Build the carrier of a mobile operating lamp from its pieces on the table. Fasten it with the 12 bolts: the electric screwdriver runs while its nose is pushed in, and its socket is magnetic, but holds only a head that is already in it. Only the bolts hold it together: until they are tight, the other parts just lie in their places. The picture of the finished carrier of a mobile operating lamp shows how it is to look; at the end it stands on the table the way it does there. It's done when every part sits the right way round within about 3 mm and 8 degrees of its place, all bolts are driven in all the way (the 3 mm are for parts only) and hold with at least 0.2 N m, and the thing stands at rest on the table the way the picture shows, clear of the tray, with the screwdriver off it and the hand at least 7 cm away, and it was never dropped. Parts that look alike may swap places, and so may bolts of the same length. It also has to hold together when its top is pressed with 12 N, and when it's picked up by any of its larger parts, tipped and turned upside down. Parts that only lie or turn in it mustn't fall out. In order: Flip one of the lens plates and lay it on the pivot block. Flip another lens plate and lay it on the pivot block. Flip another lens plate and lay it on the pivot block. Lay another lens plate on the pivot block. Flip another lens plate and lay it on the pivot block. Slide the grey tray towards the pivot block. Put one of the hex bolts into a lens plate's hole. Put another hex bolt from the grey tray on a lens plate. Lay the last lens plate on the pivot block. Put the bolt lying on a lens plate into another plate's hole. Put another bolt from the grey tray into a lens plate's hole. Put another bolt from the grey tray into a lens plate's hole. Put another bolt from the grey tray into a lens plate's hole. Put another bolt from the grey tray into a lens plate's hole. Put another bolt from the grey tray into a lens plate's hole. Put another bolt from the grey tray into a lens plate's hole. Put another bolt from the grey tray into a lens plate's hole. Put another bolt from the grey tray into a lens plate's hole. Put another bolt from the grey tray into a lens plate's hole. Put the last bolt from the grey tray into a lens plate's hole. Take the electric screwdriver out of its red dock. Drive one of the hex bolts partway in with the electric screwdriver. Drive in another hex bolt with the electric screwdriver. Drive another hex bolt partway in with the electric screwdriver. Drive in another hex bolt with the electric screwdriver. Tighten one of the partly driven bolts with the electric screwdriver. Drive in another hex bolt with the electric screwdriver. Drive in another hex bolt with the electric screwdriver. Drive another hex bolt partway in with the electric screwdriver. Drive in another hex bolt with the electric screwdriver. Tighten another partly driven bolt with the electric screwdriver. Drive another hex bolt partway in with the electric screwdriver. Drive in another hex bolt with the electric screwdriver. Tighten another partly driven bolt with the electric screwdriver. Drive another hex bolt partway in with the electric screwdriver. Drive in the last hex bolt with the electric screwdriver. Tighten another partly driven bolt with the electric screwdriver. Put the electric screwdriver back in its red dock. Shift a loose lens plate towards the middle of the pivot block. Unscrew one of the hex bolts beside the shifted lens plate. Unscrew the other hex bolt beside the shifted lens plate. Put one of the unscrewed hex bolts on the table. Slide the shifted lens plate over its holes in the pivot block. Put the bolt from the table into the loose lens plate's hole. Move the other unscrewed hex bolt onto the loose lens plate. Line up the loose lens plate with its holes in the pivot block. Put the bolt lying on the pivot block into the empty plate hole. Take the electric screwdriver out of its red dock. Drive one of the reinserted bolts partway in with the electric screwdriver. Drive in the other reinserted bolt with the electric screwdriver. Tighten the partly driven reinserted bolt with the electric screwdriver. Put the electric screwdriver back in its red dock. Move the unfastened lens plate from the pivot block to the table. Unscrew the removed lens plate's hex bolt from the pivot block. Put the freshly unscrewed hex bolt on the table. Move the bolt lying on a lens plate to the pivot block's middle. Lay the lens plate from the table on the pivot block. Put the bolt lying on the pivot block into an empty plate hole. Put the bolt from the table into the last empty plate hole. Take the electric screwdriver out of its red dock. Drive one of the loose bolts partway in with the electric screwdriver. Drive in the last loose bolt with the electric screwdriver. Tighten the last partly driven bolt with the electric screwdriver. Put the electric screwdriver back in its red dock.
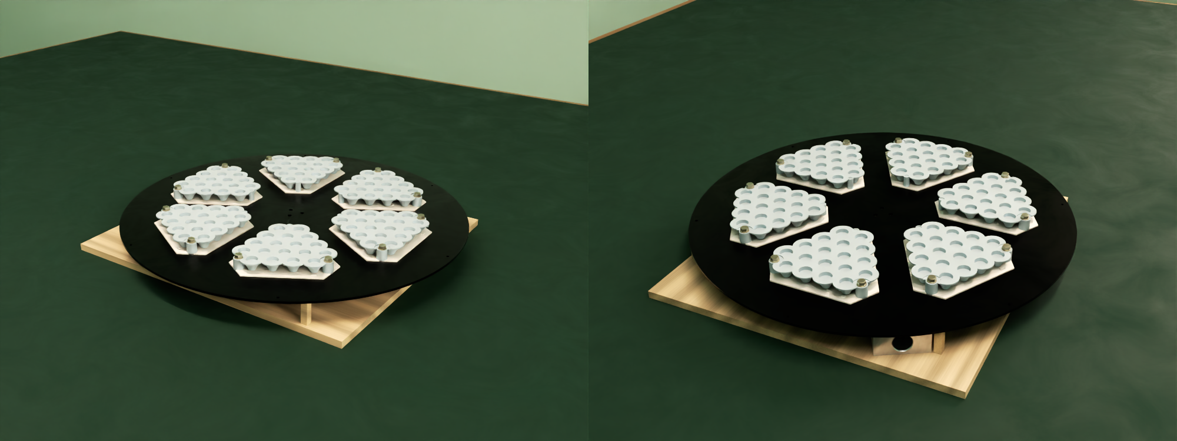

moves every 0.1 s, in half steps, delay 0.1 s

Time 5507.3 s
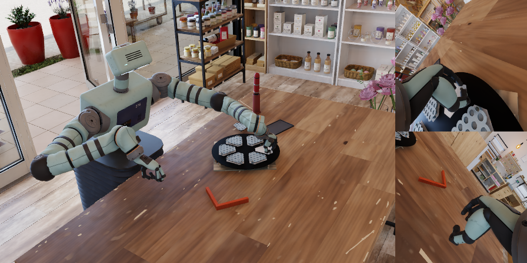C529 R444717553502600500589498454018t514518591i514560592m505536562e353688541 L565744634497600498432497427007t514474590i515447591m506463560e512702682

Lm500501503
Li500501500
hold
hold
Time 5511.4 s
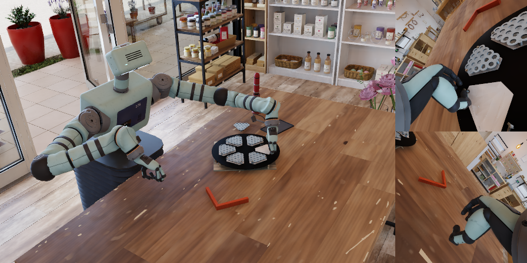C529 R444717553502600500589498454018t514518591i514560592m505536562e353688541 L567744630501600503505497600008t514475590i515446591m506464563e516706704

hold
hold
hold
hold
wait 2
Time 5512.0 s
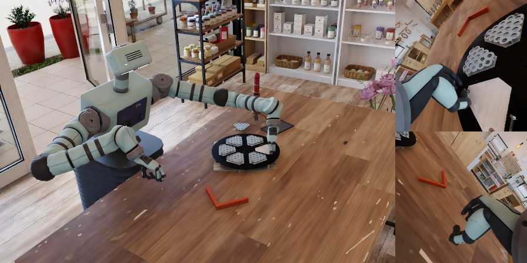C529 R444717553502600500589498454018t514518591i514560592m505536562e353688541 L566744630501600504509496600008t514475590i515446591m506464563e516706702

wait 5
L499496504t500495500i500505500
L499496507
L496496507
Li500505500
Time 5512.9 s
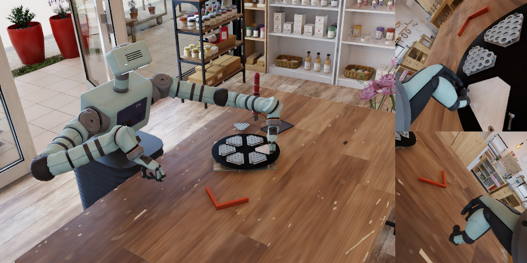C529 R444717553502600500589498454018t514518591i514560592m505536562e353688541 L566744631501600504509496600001t514471590i515451592m506464563e516706703

Li500505500
L499496501t500498500i500505500
Lt500501500i500501500
Lt500499499i500501498m500499499
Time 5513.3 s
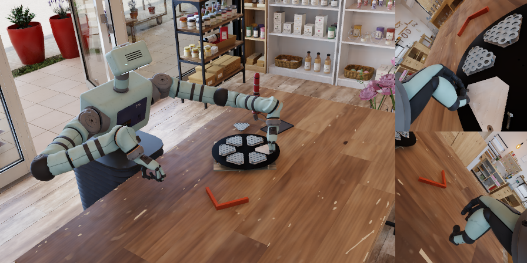C529 R444717553502600500589498454018t514518591i514560592m505536562e353688541 L566744631501600504509496600000t514471590i516455592m506464563e516706703

Lt501498499i501502498m500500497
L499498501t501496498i501504498
L499500501m500500497
Lt500497499m500500497
L497500503500494500500
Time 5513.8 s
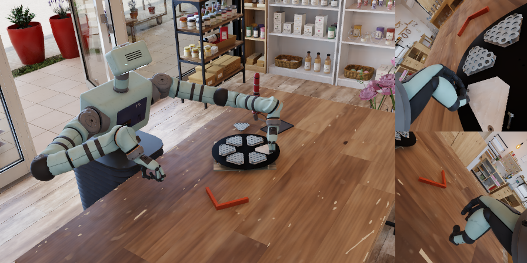C529 R444717553502600500589498454018t514518591i514560592m505536562e353688541 L566744631501600504509496600000t515470590i516456591m506464559e516706703

L497498503500484500500m500500497
L499498501500470500500
L500498503500456500500m500500497
L499498504500448500500
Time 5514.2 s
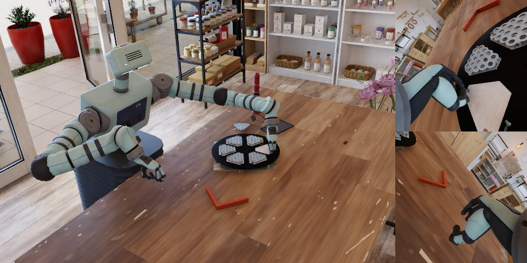C529 R444717553502600500589498454018t514518591i514560592m505536562e353688541 L567744631500600504487496599000t514470590i516456591m506463556e516706709

L497498503500446500500t501496499m500499498
L497498503499448499500
L499498501499448499500
L499498501500448500500i500504498
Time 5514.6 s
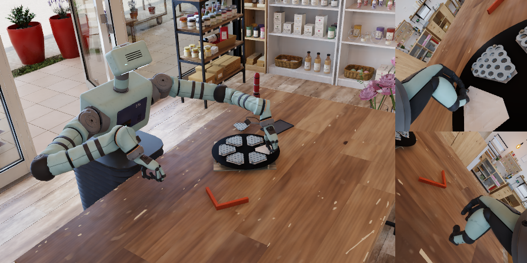C529 R444717553502600500589498454018t514518591i514560592m505536562e353688541 L567744632499600504448496585000t514470590i516456591m506463554e516705715

L499498501500446500500
L496498501500446500500
L496498501500446500500
L499498501500446500500e503492480
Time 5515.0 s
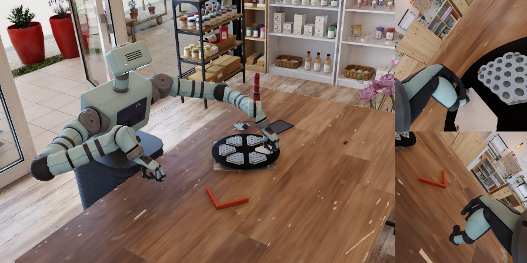C529 R444717553502600500589498454018t514518591i514560592m505536562e353688541 L567744633498600503418496557000t514470590i516456591m506463554e516704714

L497498500500448500500
L497498500500448500500
L497500500500446500500
L496500501501446499500
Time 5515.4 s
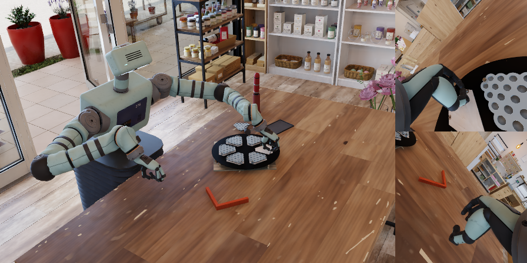C529 R444717553502600500589498454018t514518591i514560592m505536562e353688541 L567744634497600501402497520000t514470590i516456592m506463554e517703709

L496500501501448499500
L497498500501448501500
L497498500501446501500
L496498501500446500500
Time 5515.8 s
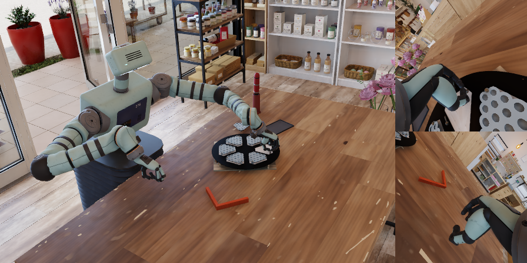C529 R444717553502600500589498454018t514518591i514560592m505536562e353688541 L567744634496600500402496479000t514470590i516456592m506463554e516703700

L496498501500446500500
L494498500501446501500
L494498500503448500500
L494498500503454500500
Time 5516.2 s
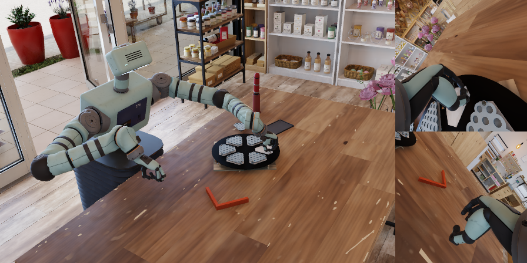C529 R444717553502600500589498454018t514518591i514560592m505536562e353688541 L566744635497600498419497442000t515470590i516455592m506463554e514702689

L494498500501464501500
L494498500500478500500t500498499
L494496500500490500500
L494496503t500498499
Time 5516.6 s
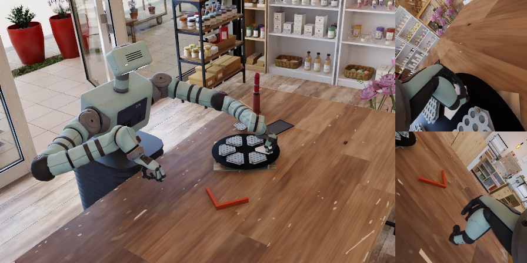C529 R444717553502600500589498454018t514518591i514560592m505536562e353688541 L565744634498600498431497427000t515468590i516458590m506463554e513701682

Lt500497499
L497496503500500500500
Li500502499
hold
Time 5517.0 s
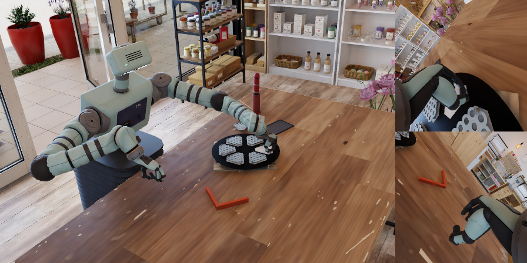C529 R444717553502600500589498454018t514518591i514560592m505536562e353688541 L565744634498600498432497427000t515467589i516458590m506463554e513701682

Li500503499
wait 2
Lt500497499
Lt500499499i500500499m500500501
Lt500503500i499494500m500500502
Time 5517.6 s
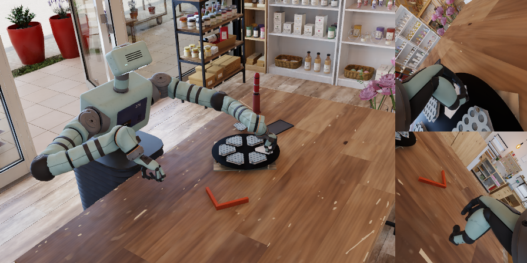C529 R444717553502600500589498454018t514518591i514560592m505536562e353688541 L565744634498600498432497427000t515467590i516458591m506463554e513701682

Lt500507501i499489501m500500505
L499496504t500508501i499489501m500501504
Li499491501m500500503
Lt500503500i499496500m500500504
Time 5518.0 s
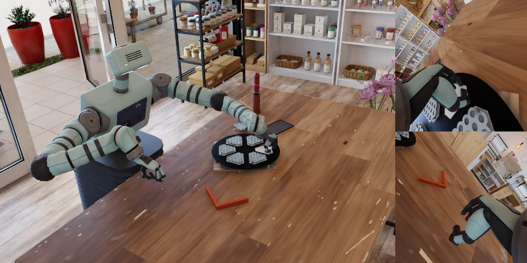C529 R444717553502600500589498454018t514518591i514560592m505536562e353688541 L566744634498600498432497427007t515474590i515447591m506463558e513701682

Li500499500m500500504
Li500501500
hold
hold
hold
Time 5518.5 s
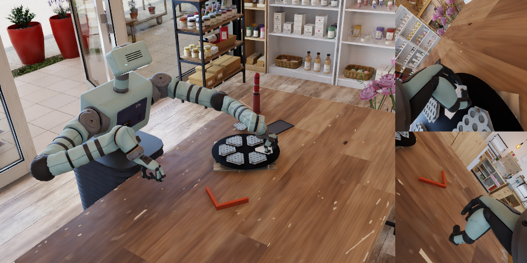C529 R444717553502600500589498454018t514518591i514560592m505536562e353688541 L566744634498600498432497427008t515475590i515446591m506463562e513701682

hold
hold
L494496503
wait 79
L499496504500514500500
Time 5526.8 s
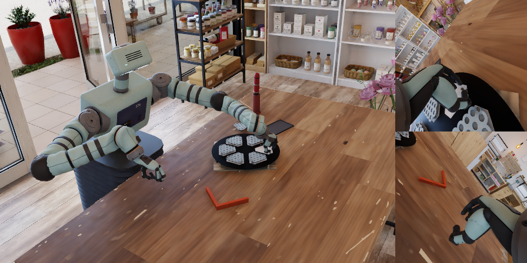C529 R444717553502600500589498454018t514518591i514560592m505536562e353688541 L565744634498600498432497427008t515475590i515446591m506463562e513701682

L499496504500530500500
L499496504500550500500
L499496504499566501500
L497496503499574501500
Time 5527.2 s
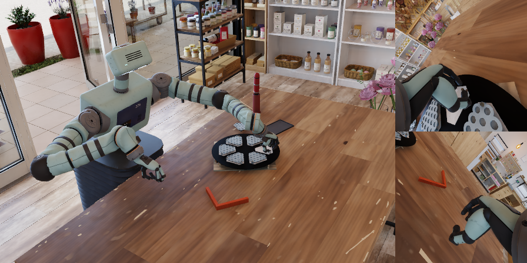C529 R444717553502600500589498454018t514518591i514560592m505536562e353688541 L566744634497600500410497456008t515475590i515446591m506463562e515703693

L497496503499576499500
L500496503499576499500
L500496503499576501500
L500496503499576501500
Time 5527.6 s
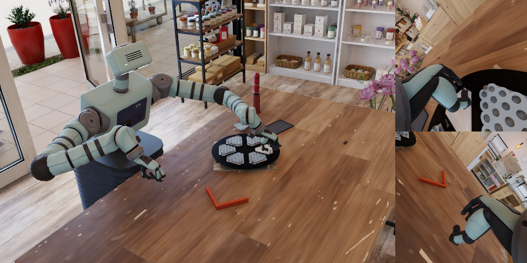C529 R444717553502600500589498454018t514518591i514560592m505536562e353688541 L566744634497600502401497513008t515475590i515446591m506463562e517704707

L500494503499576501500
L500496503499576501500
L499496501499576501500
L499496501499576501500
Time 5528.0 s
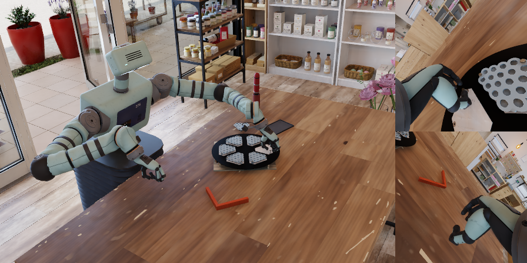C529 R444717553502600500589498454018t514518591i514560592m505536562e353688541 L567744633498600504425496566008t515475590i515446591m506463562e516704715

L500496500499576501500
L501498501499576501500
L499498501497576500500
L499496501499576499500
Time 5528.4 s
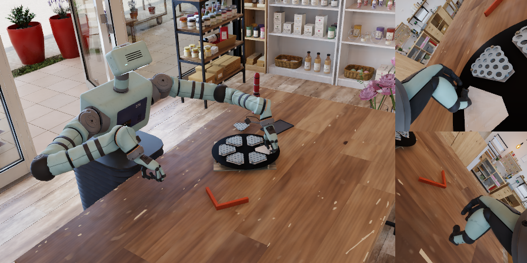C529 R444717553502600500589498454018t514518591i514560592m505536562e353688541 L567744632500600504474496597008t515475590i515446591m506463562e516706712

L499496501500576500500
L497496500500564500500
L496496499500546500500
L496496501501526499500
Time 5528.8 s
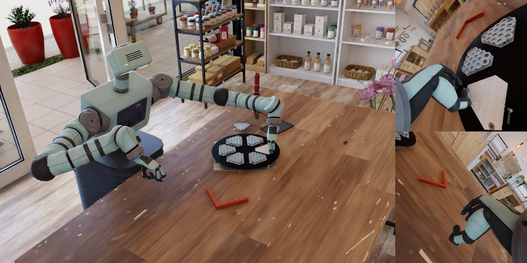C529 R444717553502600500589498454018t514518591i514560592m505536562e353688541 L566744631501600503522497598008t515475590i515446591m506463562e516704699

hold
hold
L497498503500500500500
hold
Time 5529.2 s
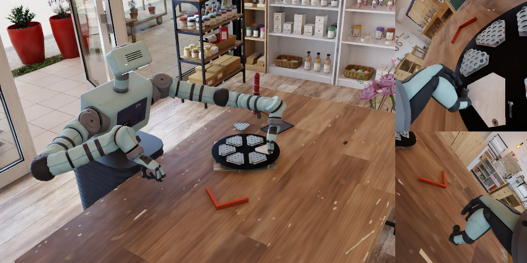C529 R444717553502600500589498454018t514518591i514560592m505536562e353688541 L566744631501600503526496597008t515475590i515446591m506463562e516704698

L499496501
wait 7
Lt500498500i500502500
Lt500495500i501505500
L497496506
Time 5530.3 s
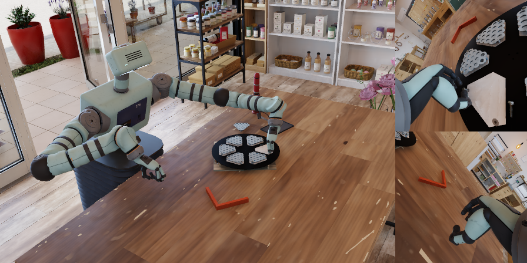C529 R444717553502600500589498454018t514518591i514560592m505536562e353688541 L566744631501600503526496597007t515475590i515447592m506463562e516704698

Li501505500
Li500505500
Lt500498500i500505500
Lt500498500i500505500
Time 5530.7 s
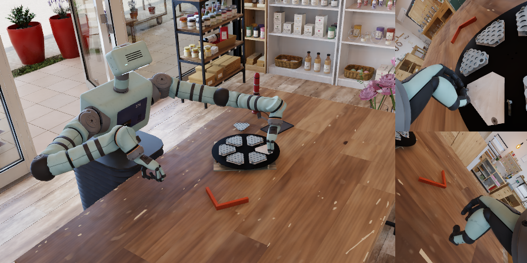C529 R444717553502600500589498454018t514518591i514560592m505536562e353688541 L566744632501600503526496597000t515470590i516453592m506463562e516704698

Lt500497500i500500499
Lt500496500i500499499
L497498503t500496500
L497500503t500498500
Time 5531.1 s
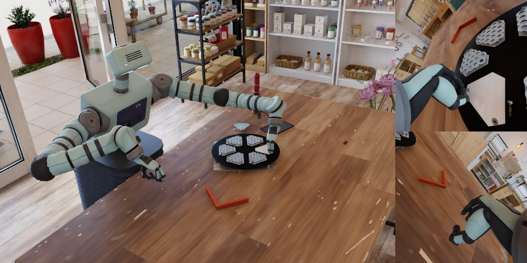C529 R444717553502600500589498454018t514518591i514560592m505536562e353688541 L566744632501600503526496597000t515467591i516453591m506463562e516704698

Lt500500499i500503499
L497498503500498500500t500498498i501505498m500500497
L497498503500490500500
L497498503500478500500
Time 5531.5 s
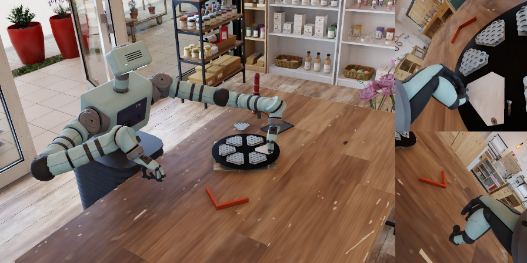C529 R444717553502600500589498454018t514518591i514560592m505536562e353688541 L566744632501600503524496597000t514468590i516454591m506463561e516704700

L497498503500464500500m500500497
L499498501500452500500
L500498503499448499500t501496498m500500497
L499496504499448499500m500500497
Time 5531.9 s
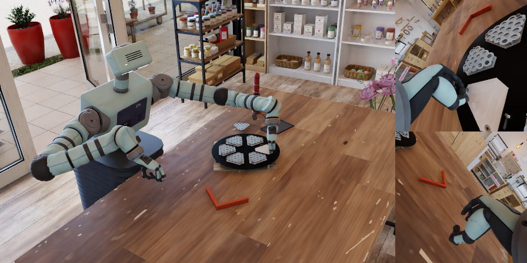C529 R444717553502600500589498454018t514518591i514560592m505536562e353688541 L566744632501600504494496600000t514468590i516454591m506463558e516706709

L497496503499448501500
L497496503499448501500m500500498
L497498503500448500500e501486516
L497498500500448500500
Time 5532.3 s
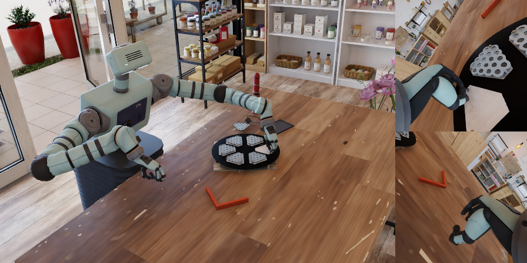C529 R444717553502600500589498454018t514518591i514560592m505536562e353688541 L567744633499600504455496589000t514468590i516454592m506463555e516704715

L497498500499448499500
L497498503499448499500
L497496503500448500500
L497496500500446500500
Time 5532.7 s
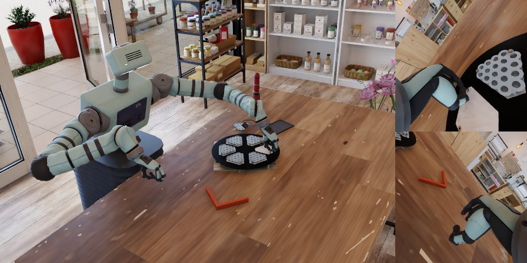C529 R444717553502600500589498454018t514518591i514560592m505536562e353688541 L567744634498600502424497565000t514468590i516454592m506463554e517702716

L497496500500448500500m500499499
L496496501500448500500
L497496500500448500500
L497498500500448500500
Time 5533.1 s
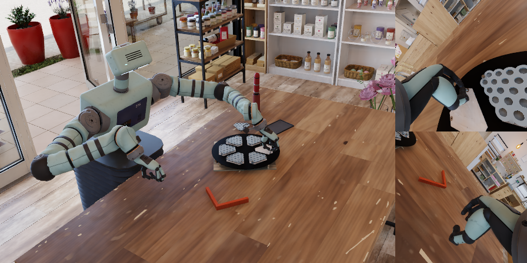C529 R444717553502600500589498454018t514518591i514560592m505536562e353688541 L567744634497600501404497529000t514468590i516454592m506462554e517702711

L497498500503446500500
L497498500503446500500
L497496500500448500500
L496496501500448500500
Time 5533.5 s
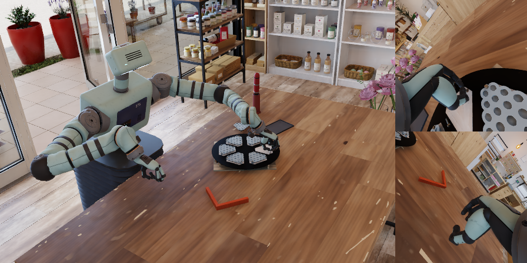C529 R444717553502600500589498454018t514518591i514560592m505536562e353688541 L566744635497600500401497489000t514468590i516454592m506462554e517703702

L496496501501448501500
L496496501501448501500
L496496501503448500500
L496498501501448499500
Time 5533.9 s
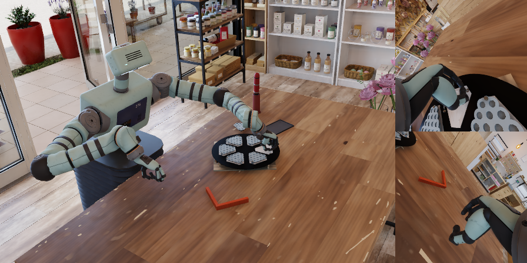C529 R444717553502600500589498454018t514518591i514560592m505536562e353688541 L565744635497600499413497451000t514468590i516454592m506462553e515702691

L496498499500456500500
L496496499501470501500t502497498
L496498501501484501500
hold
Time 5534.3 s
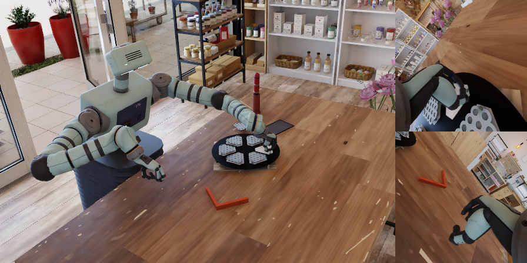C529 R444717553502600500589498454018t514518591i514560592m505536562e353688541 L565744635498600499431498428000t515468590i516454592m506462553e513701684

hold
Lt500497499
hold
hold
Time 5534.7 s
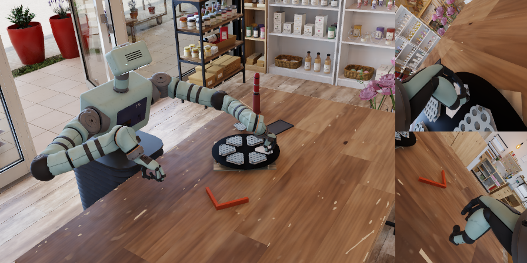C529 R444717553502600500589498454018t514518591i514560592m505536562e353688541 L565744635498600499431497427000t515468590i515453592m506462553e513701683

hold
Lt500498499i500502499
Lt500500499i500501500
Lt500501500i500499500
Lt500502500i500498500
Lt500503501i500497500
L497496503t500504500i500497500
Lt500505500i499494500m500501503
Lm500500505
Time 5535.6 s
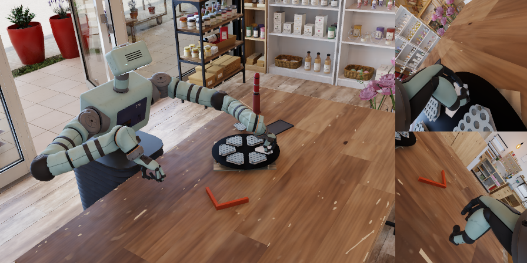C529 R444717553502600500589498454018t514518591i514560592m505536562e353688541 L565744635497600499431497427002t515471590i516450592m506462554e513701683

Lt499503500
Li500499500m499500505
Lm499501504
hold
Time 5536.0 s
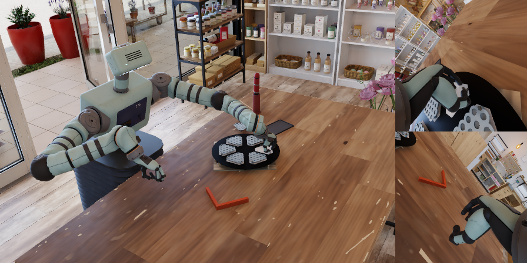C529 R444717553502600500589498454018t514518591i514560592m505536562e353688541 L565744635498600499431497427007t515474590i515446592m505463559e513701683

hold
Lm500500501
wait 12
L497496503500502500500
L497496503500514500500
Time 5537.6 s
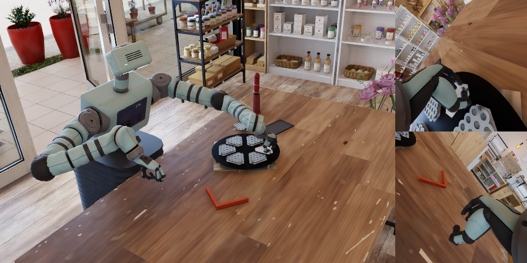C529 R444717553502600500589498454018t514518591i514560592m505536562e353688541 L565744635497600499431497428007t514475590i515446592m505464562e513701683

L499496504499530499500
L500496506497550500500e514502548
L500496506499564501500
L501496504500570500500
